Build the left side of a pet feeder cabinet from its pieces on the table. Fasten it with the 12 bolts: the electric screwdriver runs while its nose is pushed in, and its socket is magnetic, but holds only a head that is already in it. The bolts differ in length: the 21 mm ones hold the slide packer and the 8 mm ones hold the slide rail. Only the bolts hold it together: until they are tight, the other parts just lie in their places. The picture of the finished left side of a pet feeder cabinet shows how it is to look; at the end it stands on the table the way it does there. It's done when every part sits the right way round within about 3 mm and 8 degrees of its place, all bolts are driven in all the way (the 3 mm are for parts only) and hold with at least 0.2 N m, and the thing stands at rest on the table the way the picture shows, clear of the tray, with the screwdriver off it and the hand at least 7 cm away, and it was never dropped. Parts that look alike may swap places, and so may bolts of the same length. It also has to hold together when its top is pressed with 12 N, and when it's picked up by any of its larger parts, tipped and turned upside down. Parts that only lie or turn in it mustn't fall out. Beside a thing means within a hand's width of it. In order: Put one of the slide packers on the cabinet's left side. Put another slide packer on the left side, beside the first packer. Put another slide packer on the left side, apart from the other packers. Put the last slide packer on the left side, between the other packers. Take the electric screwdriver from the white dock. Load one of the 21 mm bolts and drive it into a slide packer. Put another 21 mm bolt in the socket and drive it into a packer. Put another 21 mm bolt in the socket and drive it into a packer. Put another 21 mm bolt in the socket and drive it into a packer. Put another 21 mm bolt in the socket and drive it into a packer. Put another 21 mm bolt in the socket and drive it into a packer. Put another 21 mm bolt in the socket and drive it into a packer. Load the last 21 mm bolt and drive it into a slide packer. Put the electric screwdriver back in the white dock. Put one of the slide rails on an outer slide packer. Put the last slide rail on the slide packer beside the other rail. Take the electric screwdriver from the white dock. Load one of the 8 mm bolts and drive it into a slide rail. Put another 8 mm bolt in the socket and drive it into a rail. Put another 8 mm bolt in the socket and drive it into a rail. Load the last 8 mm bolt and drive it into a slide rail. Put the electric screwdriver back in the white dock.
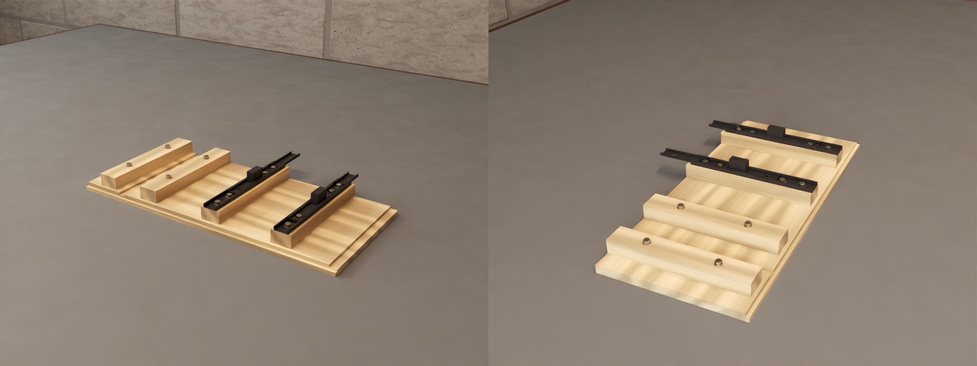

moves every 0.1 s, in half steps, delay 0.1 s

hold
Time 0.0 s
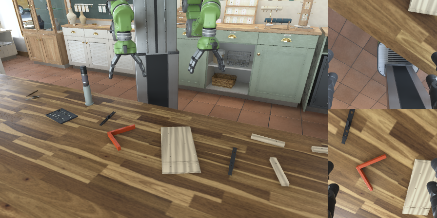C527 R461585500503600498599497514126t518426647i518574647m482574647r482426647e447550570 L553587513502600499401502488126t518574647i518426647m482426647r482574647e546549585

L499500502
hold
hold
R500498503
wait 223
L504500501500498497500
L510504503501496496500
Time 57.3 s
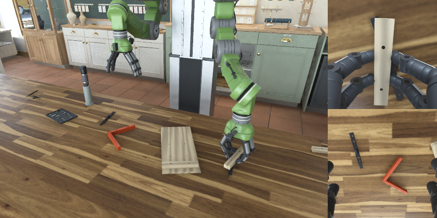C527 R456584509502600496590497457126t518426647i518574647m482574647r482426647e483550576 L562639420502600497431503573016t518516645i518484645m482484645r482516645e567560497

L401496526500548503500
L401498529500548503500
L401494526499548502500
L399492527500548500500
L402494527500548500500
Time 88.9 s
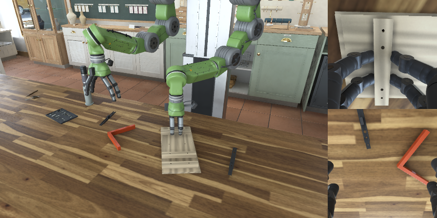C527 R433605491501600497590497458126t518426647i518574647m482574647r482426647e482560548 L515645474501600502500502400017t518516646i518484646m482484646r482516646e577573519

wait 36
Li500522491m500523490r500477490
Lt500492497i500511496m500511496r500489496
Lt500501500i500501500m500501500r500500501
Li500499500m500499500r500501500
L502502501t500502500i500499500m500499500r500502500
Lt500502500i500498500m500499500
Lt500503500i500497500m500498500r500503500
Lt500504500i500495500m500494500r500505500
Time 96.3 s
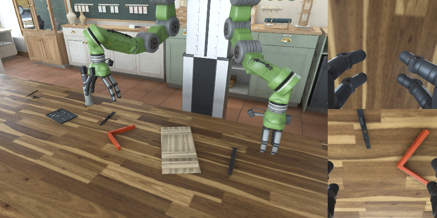C527 R434605491501600497590498457126t518426647i518574647m482574647r482426647e482560548 L601633423498600499526502596044t518530647i518470647m482470647r482530647e594562501

L580494456498424499500
L578494460500426500500
L575494460498428499500
L562494467498440499500
L543496478498458499500
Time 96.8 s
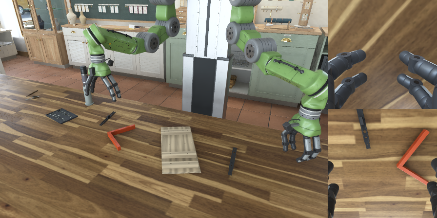C527 R434605491501600497590498458126t518426647i518574647m482574647r482426647e482560548 L620633413499600498467502594044t518530647i518470647m482470647r482530647e600558490

L523496487498476499500
L508498496
hold
hold
hold
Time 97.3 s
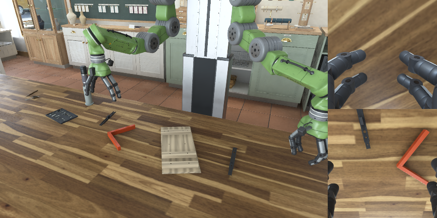C527 R434605491501600497590498458126t518426647i518574647m482574647r482426647e482560548 L625632411500600498453502588044t518530647i518470647m482470647r482530647e603556485

B500502500
L500498503 B501510500
B502523500
R506498499 B504536500
B505546500
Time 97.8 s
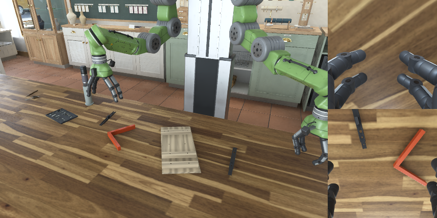C527 R439605488502600496590497457126t518426647i518574647m482574647r482426647e489560544 L630631407501600497454503589044t518530647i518470647m482470647r482530647e610556481

B506553500
B506557500
B506556500
B505552499
B504544499
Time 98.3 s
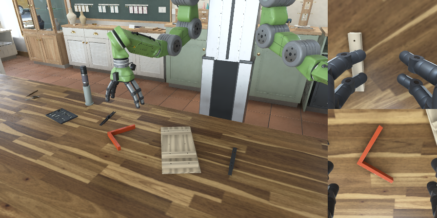C527 R463605473501600497591498458126t518426647i518574647m482574647r482426647e508560532 L654633393500600498454502589044t518530647i518470647m482470647r482530647e629556469

B503534500
B502521501
hold
hold
hold
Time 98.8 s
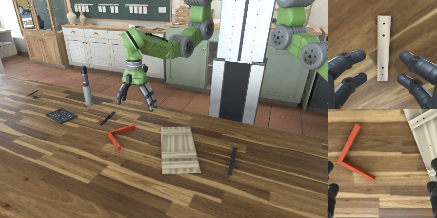C527 R473605467501600497591498458126t518426647i518574647m482574647r482426647e521560524 L664633386500600498454502589044t518530647i518470647m482470647r482530647e642556462

hold
hold
hold
hold
hold
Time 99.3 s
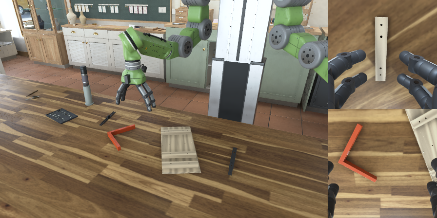C527 R473605467501600497590498458126t518426647i518574647m482574647r482426647e521560524 L664633387500600498454502589044t518530647i518470647m482470647r482530647e642556462

hold
hold
hold
L502504501
L500514500
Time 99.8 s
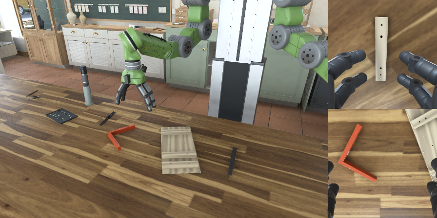C527 R473605467501600497590498457126t518426647i518574647m482574647r482426647e521560524 L663633387500600497454502589044t518530647i518470647m482470647r482530647e642556461

L500520500
L498522499
L500516500
L499508502
hold
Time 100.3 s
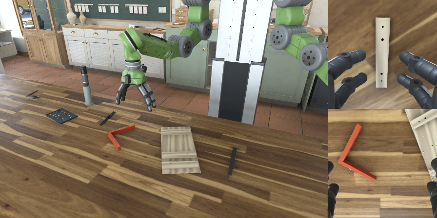C527 R473605467501600497590498457126t518426647i518574647m482574647r482426647e521560524 L663637386500600498454502589044t518530647i518470647m482470647r482530647e642557460

hold
L500498503
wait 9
L499504502
L499510502
L500522503
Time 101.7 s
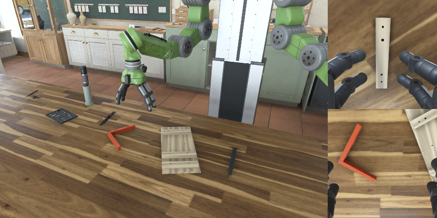C527 R473605467501600497590498457126t518426647i518574647m482574647r482426647e521560524 L663639386500600498454502589044t518530647i518470647m482470647r482530647e642558460

L502530501
L500534503
L499528502
L499520502
L499514502
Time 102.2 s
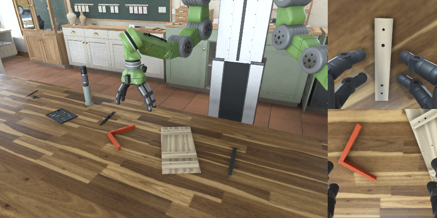C527 R473605467501600497590498457126t518426647i518574647m482574647r482426647e521560524 L663646386500600498454502589044t518530647i518470647m482470647r482530647e643560459

hold
hold
L500498503
Lt500499500i500502500m500502500r500499500
Lt500493500i500507500m500507500r500493500
Lt500488500i500512500m500513500r500488500
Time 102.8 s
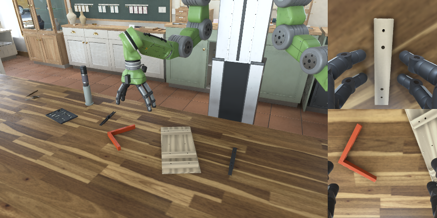C527 R473605467501600497590498457126t518426647i518574647m482574647r482426647e521560524 L663647386500600497454502589040t518528647i518472647m482472647r482529647e643560459

Lt500488500i500512500m500513500r500488500
Lt500497499i500505499m500505499r500495499
Lt500491497i500514495m500513495r500486495
Lt500485494i500522491m500522491r500478491
Lt500481492i500525488m500526488r500474488
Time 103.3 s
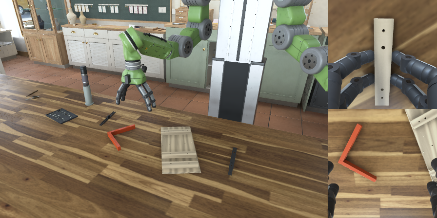C527 R473605467501600497590498457126t518426647i518574647m482574647r482426647e521560524 L663647386500600498454502589017t518516646i518484646m482484646r482517646e643560459

Lt500483493i500524489r500475489
Lr500476489
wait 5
L499492502
R499498502 L499484502
R497498500 L491474505500506500500
L479470514500516500500
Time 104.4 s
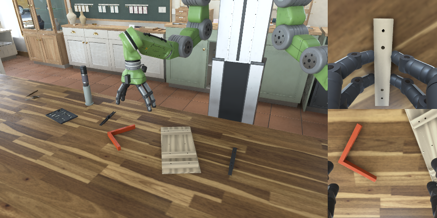C527 R473605467501600497590498457126t518426647i518574647m482574647r482426647e521560524 L663645386500600497454502589016t518516646i518484645m482484646r482516645e643560459

L453472524500532500500
L430480534500548500500
L411490542500562500500
L403496546502568501500
L400498546502570501500
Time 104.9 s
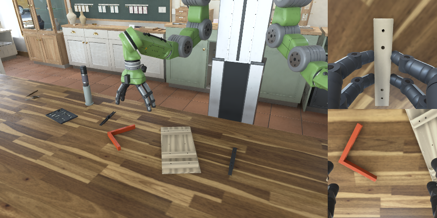C527 R472605467501600497590498457126t518426647i518574647m482574647r482426647e521560524 L644640394499600497497503600016t518516646i518484645m482484646r482516645e634562471

L401498544502570501500
L403498546502570501500
L403496546502570501500
L402496547502570501500
L400498546502570501500
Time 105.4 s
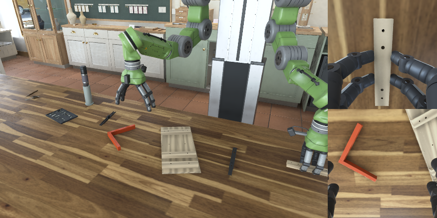C527 R472605467501600497590498457126t518426647i518574647m482574647r482426647e521560524 L618639406498600498556502583016t518516646i518484645m482484646r482516645e627564483

L400500546502570501500
L400500546500570503500
L400498546500572503500
L403496546502570501500m500524489e484512513
L403496546502570501500
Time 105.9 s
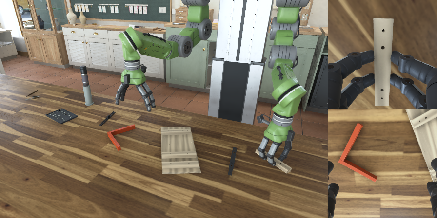C527 R472605467501600497590498457126t518426647i518574647m482574647r482426647e521560524 L595639416498600500592502540016t518516646i518484645m482484646r482516645e624565488

L403496546502570501500
L401496544500570503500
L402498543500570503500
L402498543500570503500
L403496546502570501500
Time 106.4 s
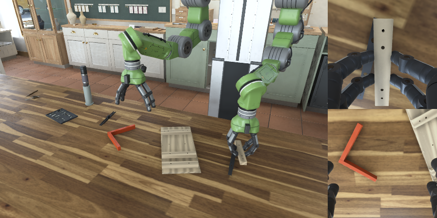C527 R472605467501600497590498457126t518426647i518574647m482574647r482426647e521560524 L569638428498600501598502478016t518516646i518484645m482484646r482516645e618567489

L404496547500570500500
L403494546499568502500
L403494546500568503500
L404494544502568501500
L404496544502570501500
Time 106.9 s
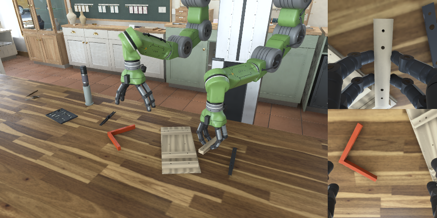C527 R472605467501600497590498457126t518426647i518574647m482574647r482426647e521560524 L541638442499600502562502421016t518516646i518484645m482484646r482516645e604566486

L404498544500570503500
L407498544500568503500
L411500542500564503500
L428508533499552502500
L450518524499536502500
